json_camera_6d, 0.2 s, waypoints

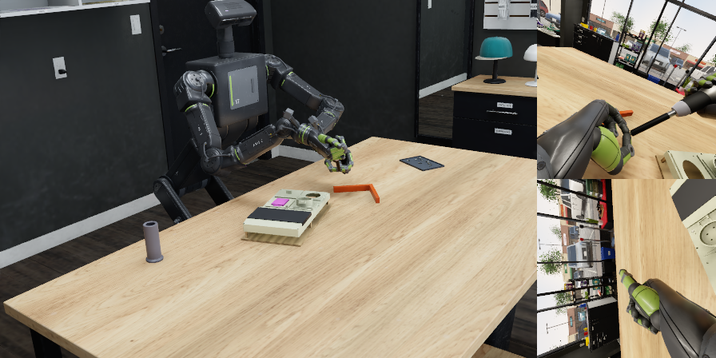R 254 -122 1876, 96 -22 -19, 10 86 -50, 0, tips 65 95 80, 22 37 74, 5 32 69, -11 31 68, -28 42 73. L 237 -20 2055, -8 78 -63, -98 5 18, 0, tips 18 -39 106, 19 -52 108, 7 -44 67, -10 -41 60, -21 -40 54. Base. Camera 731, -6 -94 -32
{"right": {"position": [0.254, -0.122, 1.876], "rotation": [-0.279, -0.455, -0.846, 0.100, 0.862, -0.497], "gripper": 0.000, "thumb": [0.065, 0.095, 0.080], "index": [0.022, 0.037, 0.074], "middle": [0.005, 0.032, 0.069], "ring": [-0.011, 0.031, 0.068], "little": [-0.028, 0.042, 0.073]}, "left": {"position": [0.237, -0.020, 2.055], "rotation": [-0.168, -0.628, -0.760, -0.983, 0.045, 0.179], "gripper": 0.000, "thumb": [0.018, -0.039, 0.106], "index": [0.019, -0.052, 0.108], "middle": [0.007, -0.044, 0.067], "ring": [-0.010, -0.041, 0.060], "little": [-0.021, -0.040, 0.054]}, "base": [0.000, 0.000, 0.000]}

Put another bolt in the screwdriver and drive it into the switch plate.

{"right": {"position": [0.254, -0.123, 1.876], "rotation": [-0.279, -0.455, -0.846, 0.102, 0.862, -0.497], "gripper": 0.000, "thumb": [0.064, 0.096, 0.080], "index": [0.022, 0.039, 0.068], "middle": [0.005, 0.035, 0.063], "ring": [-0.011, 0.032, 0.063], "little": [-0.028, 0.042, 0.072]}, "left": {"position": [0.237, -0.019, 2.057], "rotation": [-0.171, -0.627, -0.760, -0.982, 0.048, 0.181], "gripper": 0.000, "thumb": [0.018, -0.041, 0.105], "index": [0.020, -0.050, 0.107], "middle": [0.007, -0.044, 0.067], "ring": [-0.010, -0.041, 0.060], "little": [-0.021, -0.040, 0.055]}, "base": [0.001, 0.000, 0.000]}
